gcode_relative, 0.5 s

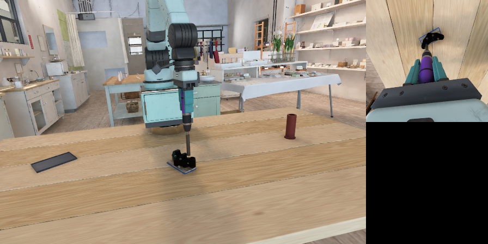R 451 14 222, 0 0 -100, -99 -16 0, 30. Camera 1149 -133 392, -94 18 -29, 20 98 -6

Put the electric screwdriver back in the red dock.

G91 G1 X-14.3 Y52.9 Z45.0 A0.0 B0.0 C-0.5 S0.1
